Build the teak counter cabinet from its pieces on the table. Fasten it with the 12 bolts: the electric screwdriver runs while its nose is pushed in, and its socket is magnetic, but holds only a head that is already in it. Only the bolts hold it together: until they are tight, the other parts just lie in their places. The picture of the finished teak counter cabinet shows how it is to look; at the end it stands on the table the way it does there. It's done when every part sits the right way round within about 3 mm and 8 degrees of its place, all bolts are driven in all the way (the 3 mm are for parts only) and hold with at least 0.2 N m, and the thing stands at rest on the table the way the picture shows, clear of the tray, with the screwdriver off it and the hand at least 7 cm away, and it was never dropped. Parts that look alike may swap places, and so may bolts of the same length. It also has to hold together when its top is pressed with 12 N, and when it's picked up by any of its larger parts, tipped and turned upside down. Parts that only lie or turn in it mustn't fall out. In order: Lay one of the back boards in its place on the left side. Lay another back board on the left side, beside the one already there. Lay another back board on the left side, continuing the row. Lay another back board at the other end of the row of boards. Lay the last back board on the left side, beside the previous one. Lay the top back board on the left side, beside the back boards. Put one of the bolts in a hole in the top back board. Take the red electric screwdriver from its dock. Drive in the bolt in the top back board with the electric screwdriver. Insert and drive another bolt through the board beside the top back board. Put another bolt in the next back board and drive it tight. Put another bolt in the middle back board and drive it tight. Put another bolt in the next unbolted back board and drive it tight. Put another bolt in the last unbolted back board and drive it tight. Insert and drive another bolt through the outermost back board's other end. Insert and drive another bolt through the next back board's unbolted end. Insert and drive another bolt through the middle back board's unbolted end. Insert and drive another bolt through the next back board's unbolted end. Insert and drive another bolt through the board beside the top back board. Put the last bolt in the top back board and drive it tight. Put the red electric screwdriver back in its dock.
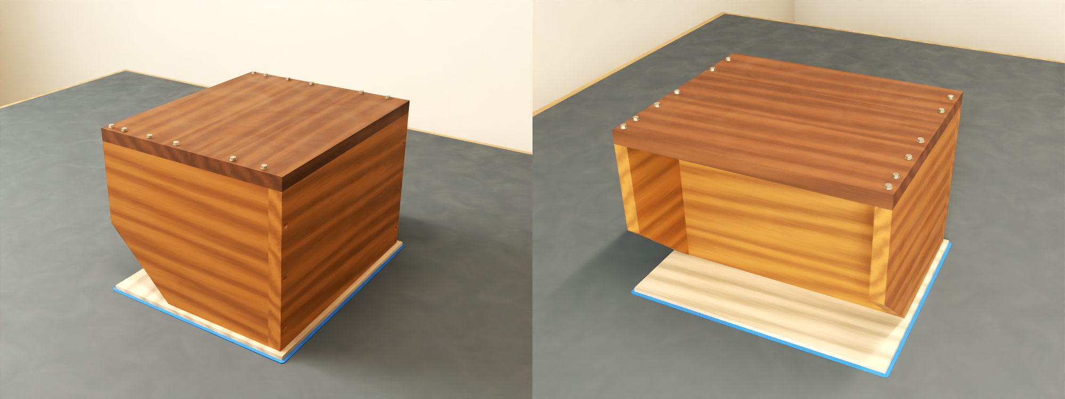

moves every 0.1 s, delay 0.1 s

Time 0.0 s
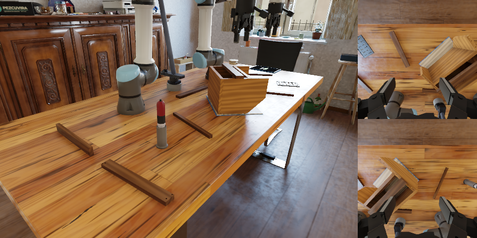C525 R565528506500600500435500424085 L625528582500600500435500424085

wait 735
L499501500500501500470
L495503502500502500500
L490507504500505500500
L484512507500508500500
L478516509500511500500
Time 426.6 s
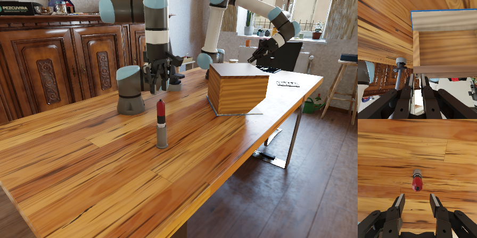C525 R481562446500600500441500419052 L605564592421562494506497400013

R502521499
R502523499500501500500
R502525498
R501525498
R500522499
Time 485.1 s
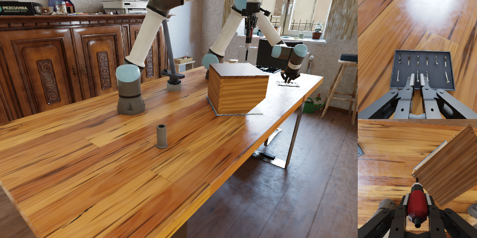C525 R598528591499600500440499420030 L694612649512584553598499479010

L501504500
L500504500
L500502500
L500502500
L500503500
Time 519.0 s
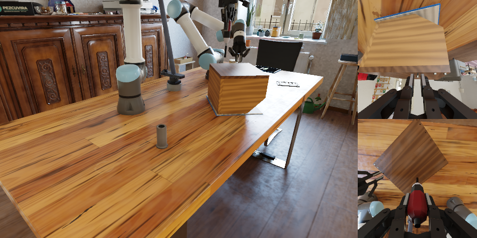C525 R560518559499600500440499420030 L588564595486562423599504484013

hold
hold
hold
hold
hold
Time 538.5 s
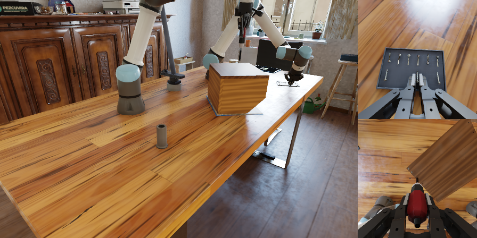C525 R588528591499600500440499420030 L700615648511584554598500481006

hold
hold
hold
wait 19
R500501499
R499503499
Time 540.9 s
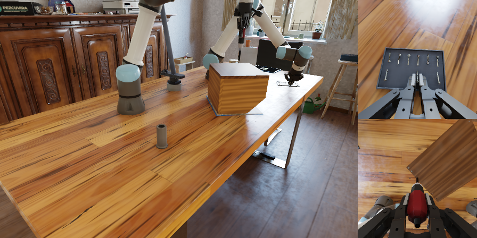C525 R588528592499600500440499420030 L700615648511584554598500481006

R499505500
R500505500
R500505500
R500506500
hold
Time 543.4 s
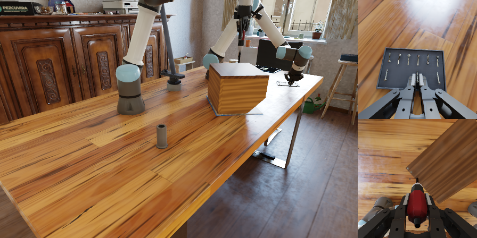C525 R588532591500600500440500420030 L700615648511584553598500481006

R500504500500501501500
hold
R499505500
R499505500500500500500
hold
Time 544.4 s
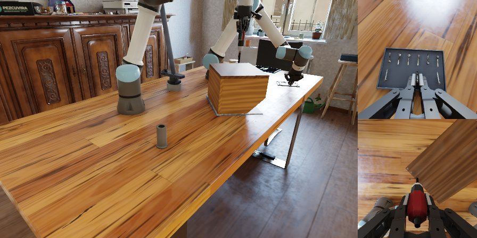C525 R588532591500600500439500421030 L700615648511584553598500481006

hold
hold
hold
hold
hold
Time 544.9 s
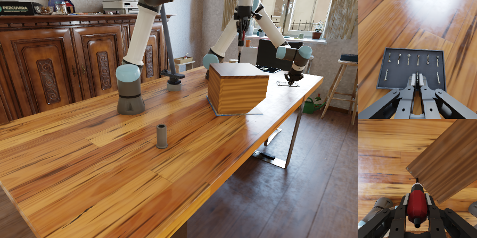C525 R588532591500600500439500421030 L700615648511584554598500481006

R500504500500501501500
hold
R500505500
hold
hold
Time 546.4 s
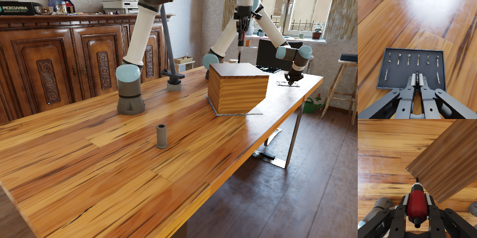C525 R587532591500600500439500421031 L700615648511584554598500481006

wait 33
R500501500 L500498500
R500499500500499500500 L500495500
R500495499 L497490499499500500500
R499490499 L493485497498500501500
R495485495 L486479493496501502500
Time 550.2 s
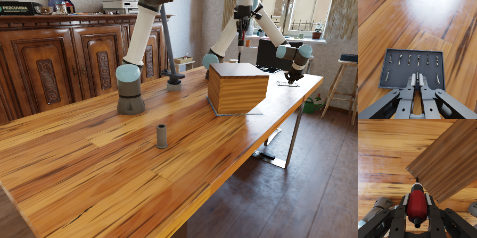C525 R588532591500600500439500420031 L699612648511584553598500481006

R491484491 L479474489494501503500
R485483485 L473470486492501504500
R478485482 L468469485490501505500
R473487476 L464468483489501506500
R470489472 L463468482489502506500
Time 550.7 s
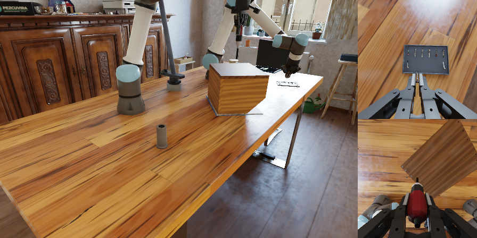C525 R581524585500600500439500420031 L687599642508590543598502478006

R467491470 L463469481489502506500
R465491468 L461469481489501506500
R466491468500500501500 L461469482489501506500
R467492468 L461469483488502506500
R471493473 L462470483488502505500
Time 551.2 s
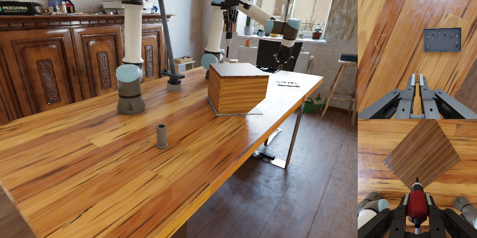C525 R563520569500600500440500420031 L667582632500597524596506474006

R475494477 L461472483489502505500
R482496483 L459475482489502505500
R488497489 L458479481488502505500
R494498495500499500500 L457483479488502505500
R498498498 L454487478488502505500
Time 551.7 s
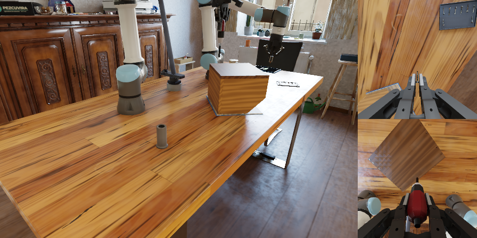C525 R552518558500600500440500420031 L645568623493600503595507468006

L454489478488502505500
R500499500 L454489477488502504500
L454490477488502504500
L453490478488502504500
L453490478487502504500
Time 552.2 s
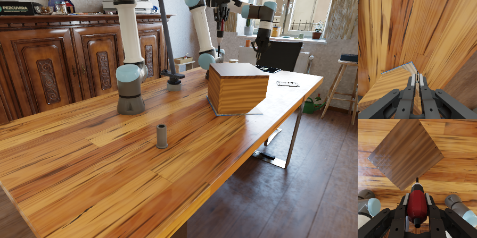C525 R551517558500600501440500420031 L623562612487598485593507464006

L454491479488502504500
L454491479488502504500
L455490478487502503500
L457490479488502503500
L459492481489501503500
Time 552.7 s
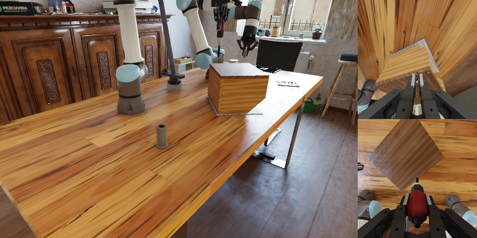C525 R551517558500600501440500420031 L596557600480591463591503459006

L466497484491501503500
L474503487492501503500
L484507491495501502500
L492509495497501501500
L496509497
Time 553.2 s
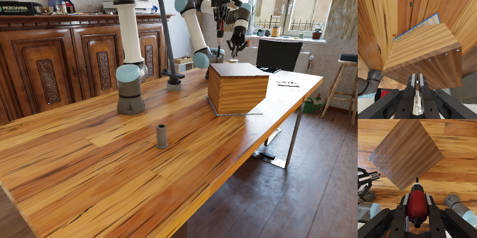C525 R551517558500600501440500420031 L580556592476584451590500456006

L499507498499500500500
L500505499
hold
hold
hold
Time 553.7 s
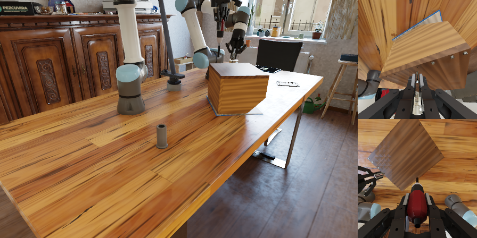C525 R551517558500600500440500420031 L579560591475583450590500456006

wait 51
L500501501
L501503502499500500500
L502504503
L502503503
L501503502
hold
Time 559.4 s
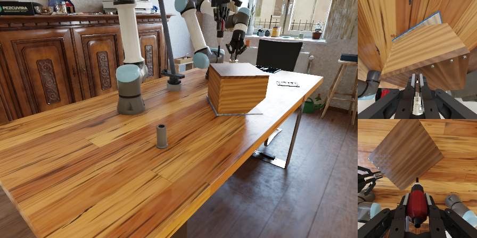C525 R551517558500600501440500420031 L579561592475583449590500456006

L500502500
L500502500
L500503500
L500500500
hold
hold
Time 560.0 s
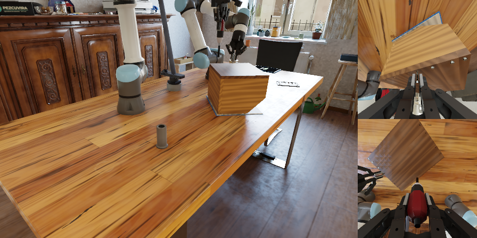C525 R551517558500600501440500420031 L579562592475583449590500456006

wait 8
L500501500
L499502501
L499503500
hold
hold
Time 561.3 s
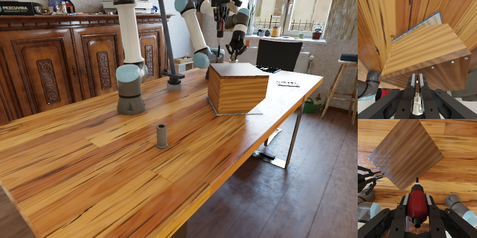C525 R551517558500600501440500420031 L579562592475583449590499456006

L499501499
L499501499
L499501499500501500500
L500502499497501502500
L500502500492500504500
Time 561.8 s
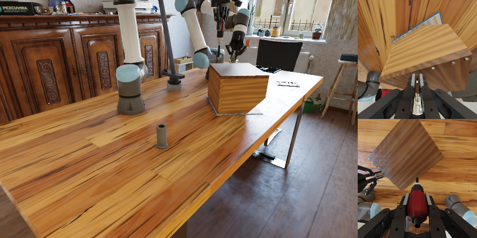C525 R551517558500600500440500420031 L579562592475583449589499455006

L500503502488500506500
L500502502487500506500
L501501502487500507500
L501501502487500507500
L501501502491500505500
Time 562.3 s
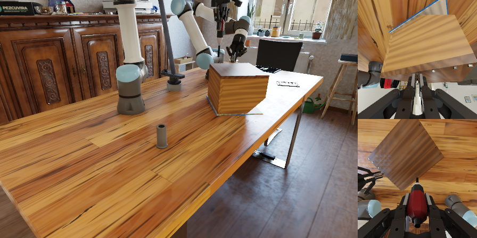C525 R551517558500600501440500420031 L580563593467567433590500456006

L500501501496500502500
L500501500
hold
hold
hold
hold
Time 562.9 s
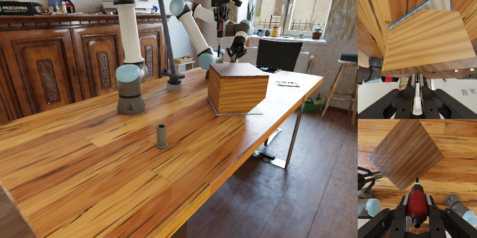C525 R551517558500600501440500420031 L580564594465562429590500456006

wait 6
L500500500500500500514
L500500500500500500507
hold
hold
hold
hold
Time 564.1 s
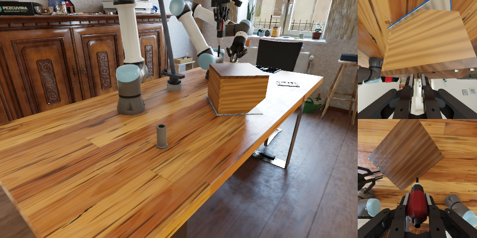C525 R551517558500600501440500420031 L580564594465562429590500456013

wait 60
R501499501 L500499500
R504500504 L500497501
R509500509 L502494502
R514500514 L508493506502500499500
R519500520 L515494509504500499500
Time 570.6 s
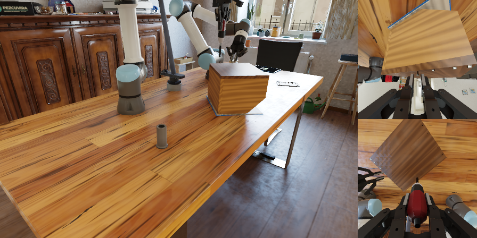C525 R554517560500600500440500420031 L580562594465562429590500456013

R525501526 L523496512507500498500
R528501531 L531500515509500497500
R530503534 L539504519512500496500
R530504534 L545508522514500496500
R529506531 L548509524515499495500
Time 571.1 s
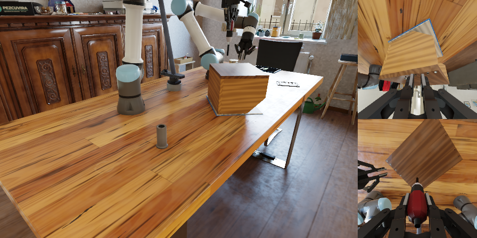C525 R566518574500600500440500420031 L594562602469572438590501456013

R526508526 L549509524516499495500
R521511521 L549509523516499495500
R515513516 L548510522515499495500
R509512510 L548511523516499494500
R504511505 L548511523516499493500
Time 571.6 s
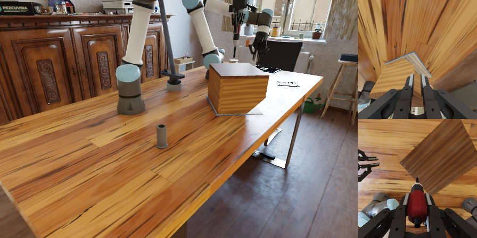C525 R580524588500600500440500420031 L623567615477590462591506459013

R501508502 L548511523515499493500
R500505501 L548511524515499494500
L548512525516499494500
R500500500 L547512523516499493500
L546515522515499493500
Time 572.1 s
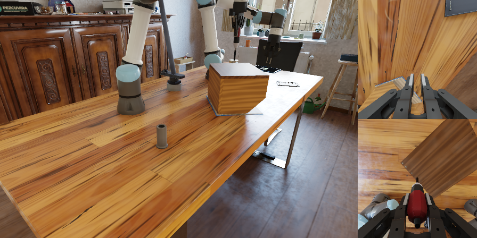C525 R580528589500600501440500420031 L648573628487598488592507462013

L547519522515499493500
L546522521515499493500
L545524520515499492500
L545526519515499492500
L543526519515499492500
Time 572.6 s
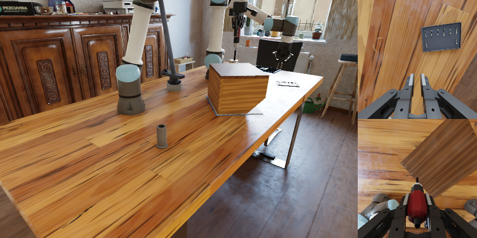C525 R580528589500600501440500420031 L673583640499599514594506466013

L543525519515499492500
L543524518515499492500
L543526518515499492500
L541526518514499492500
L536527517512500492500
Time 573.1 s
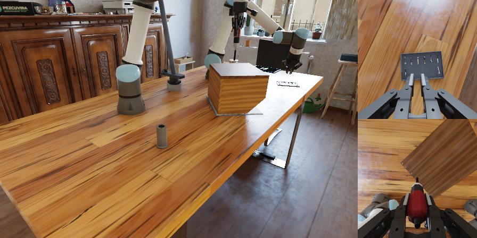C525 R580528589500600501440500420031 L696597650509591540595503469013

L528524513510500493500
L520522509507500495500
L513519506505500497500
L506514503
L502510501
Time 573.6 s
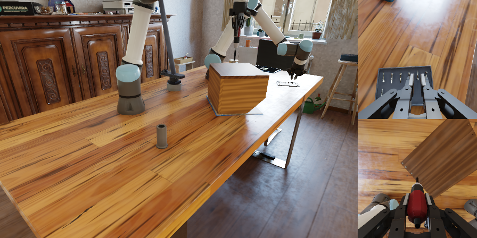C525 R580528589500600501440500420031 L707607656515584551596501471013

hold
hold
hold
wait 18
L500501500
L500502500500500499500
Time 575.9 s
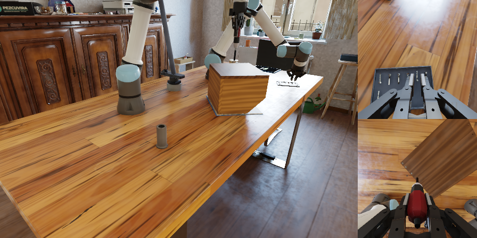C525 R580528589500600501440500420030 L708610656516584552595500470013

L500504501
L499505501
L499506500
L500505500
L500505500
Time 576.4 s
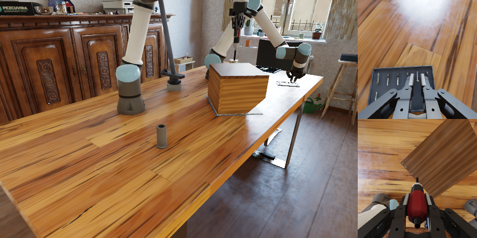C525 R580528589500600501440500420030 L707612656517584552595499470013

L500504501
L500503500
L500503500
L500503500
L500504501
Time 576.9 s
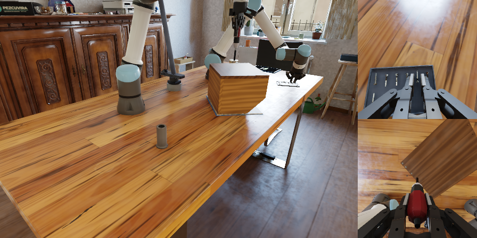C525 R580528589500600501440500420030 L707614656517584552595499470013

L500503500
L500503500
L500500500
hold
hold
